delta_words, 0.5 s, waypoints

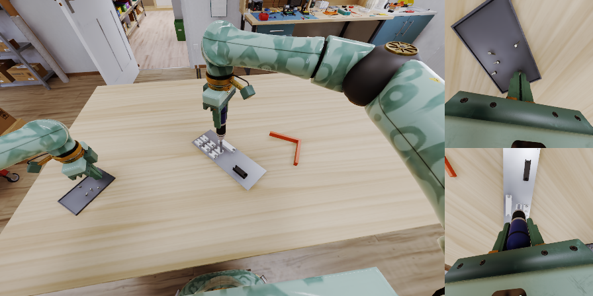R -5 336 385, 0 100 1, -45 1 -89, 33. L -447 503 281, 0 100 -1, -40 1 91, 2. Base. Camera 520, 0 78 63, 100 0 0

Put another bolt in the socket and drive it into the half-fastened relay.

R down 2 close 10 L right 42 up 30 away 3 tipnear 1 cw 13 tipleft 4 close 2 B500500500
